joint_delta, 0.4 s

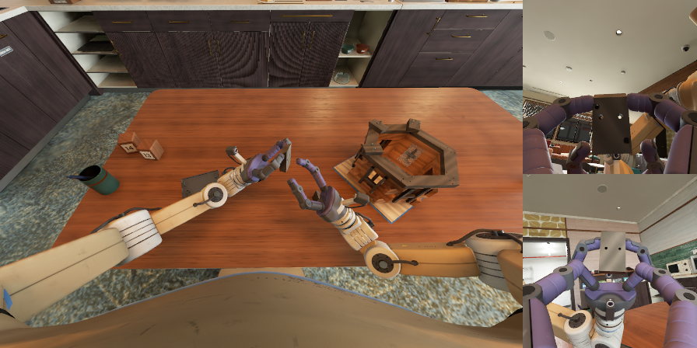R joints 33 41 -102 105 61 37 149, 323 -84 254, 41 71 57, 91 -39 -17, 55, tips 0 -36 146, 0 36 147. L joints 34 5 -63 64 8 76 164, 350 -54 305, -12 -62 78, -91 39 17, 28, tips 0 23 130, 0 -22 130. Torso joints 483. Base. Head 0 55. Camera 94 -1 581, 57 0 -82, 0 -100 0

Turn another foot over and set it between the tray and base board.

R535504498544461442475501t500500500i500500500 L500500500500500500500486t500492497i500513494 B500500500 E500500
